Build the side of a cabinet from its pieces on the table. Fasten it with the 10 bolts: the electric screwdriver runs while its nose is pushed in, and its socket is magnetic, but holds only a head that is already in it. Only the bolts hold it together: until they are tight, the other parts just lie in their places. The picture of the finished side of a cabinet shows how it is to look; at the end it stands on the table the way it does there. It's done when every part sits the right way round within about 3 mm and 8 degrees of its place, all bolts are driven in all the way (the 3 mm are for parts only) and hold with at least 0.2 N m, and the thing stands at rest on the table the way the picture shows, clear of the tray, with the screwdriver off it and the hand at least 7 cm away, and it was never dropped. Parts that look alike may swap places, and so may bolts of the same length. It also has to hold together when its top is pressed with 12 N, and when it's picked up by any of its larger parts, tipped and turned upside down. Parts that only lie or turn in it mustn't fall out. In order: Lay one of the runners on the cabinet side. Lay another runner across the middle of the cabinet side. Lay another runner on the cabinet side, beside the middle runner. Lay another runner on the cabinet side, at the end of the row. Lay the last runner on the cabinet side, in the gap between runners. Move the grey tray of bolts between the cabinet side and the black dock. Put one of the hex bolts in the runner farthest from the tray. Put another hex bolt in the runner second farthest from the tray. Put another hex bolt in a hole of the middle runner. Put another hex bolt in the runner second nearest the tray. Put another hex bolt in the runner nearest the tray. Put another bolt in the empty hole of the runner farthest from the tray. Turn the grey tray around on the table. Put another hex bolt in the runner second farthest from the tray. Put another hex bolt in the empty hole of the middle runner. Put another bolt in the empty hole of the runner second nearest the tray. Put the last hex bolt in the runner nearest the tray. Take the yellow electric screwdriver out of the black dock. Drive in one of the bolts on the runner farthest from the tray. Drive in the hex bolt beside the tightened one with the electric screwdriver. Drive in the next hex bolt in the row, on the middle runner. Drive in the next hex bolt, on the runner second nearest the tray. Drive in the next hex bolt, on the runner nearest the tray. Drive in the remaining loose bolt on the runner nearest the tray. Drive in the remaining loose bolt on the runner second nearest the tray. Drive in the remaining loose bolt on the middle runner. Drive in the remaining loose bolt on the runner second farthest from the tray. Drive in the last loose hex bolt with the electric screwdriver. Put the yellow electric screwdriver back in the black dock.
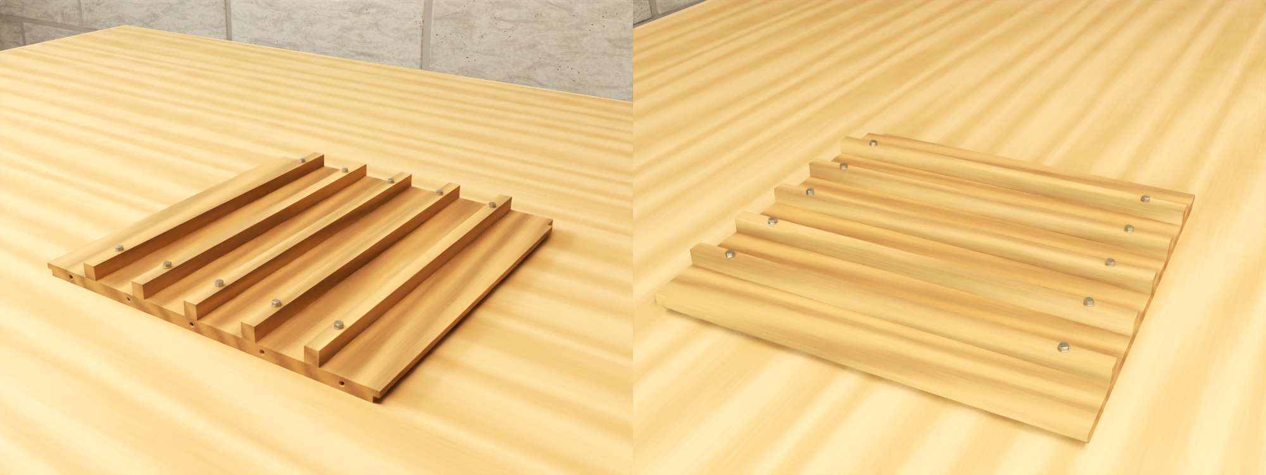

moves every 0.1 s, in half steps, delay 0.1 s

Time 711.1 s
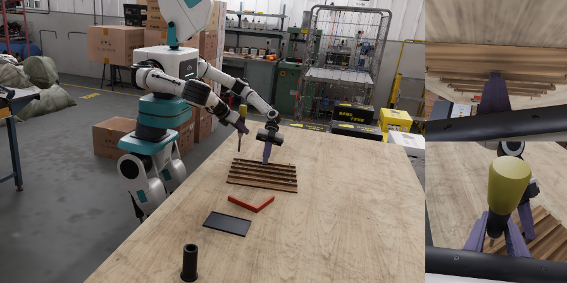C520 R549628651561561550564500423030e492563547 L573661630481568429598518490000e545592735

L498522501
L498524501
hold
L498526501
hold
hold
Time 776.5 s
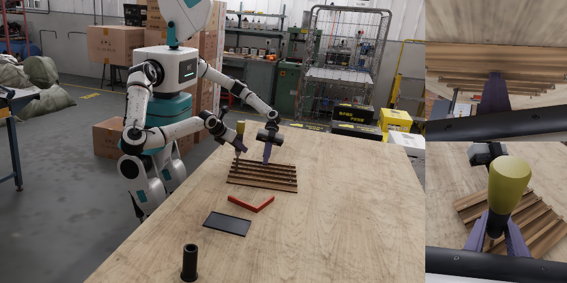C520 R544637612561561550564499423030e440607539 L574661630481567428598518490000e543595735

hold
hold
R502514500
hold
hold
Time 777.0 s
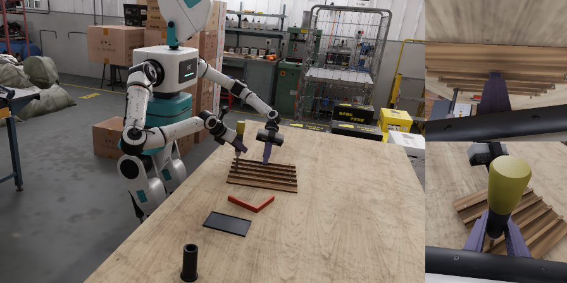C520 R544637612561561550564499423030e440607539 L574661630481567428598517490000e543595735

R502514500
hold
Re494522515
hold
hold
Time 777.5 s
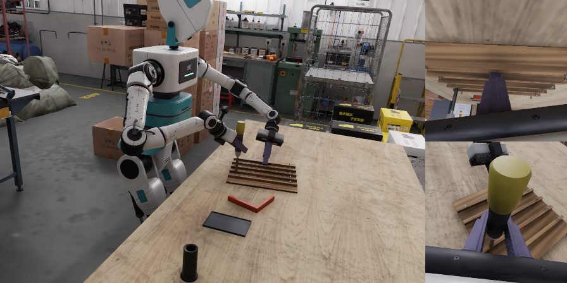C520 R544637612561561550564499423030e440608540 L574661630481567428598518490000e543595735

hold
R502516500
hold
R502514500
R502508500
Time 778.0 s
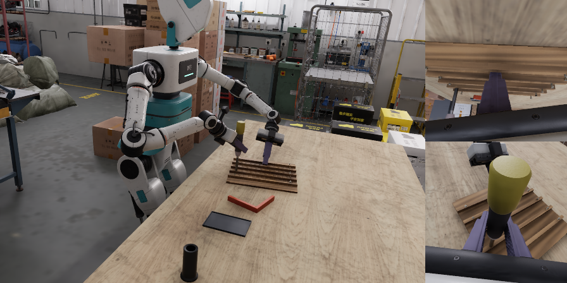C520 R544637612561561550564499423030e440609540 L574661630481567428598517490000e543595735

R502500500 L497532505
R502492500
R500486500
R499478496
R494474488
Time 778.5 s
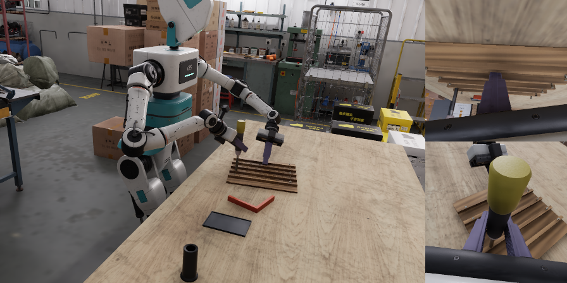C520 R544635612561561550564499423030e440609540 L574661630481567428598518490000e543595735

R492480473 L497530505
R488486464
R486492464
R490496473
R497498485
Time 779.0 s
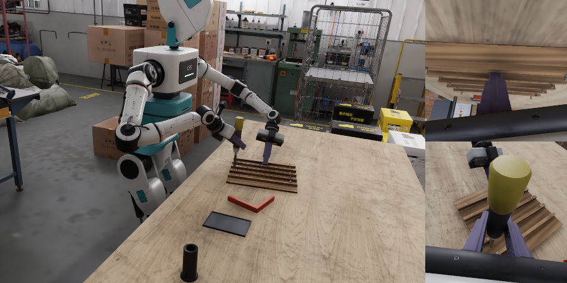C520 R541630605561561550564500423030e435602535 L574661630481567428598518490000e543595735

hold
hold
hold
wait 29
R503500495
R509500490
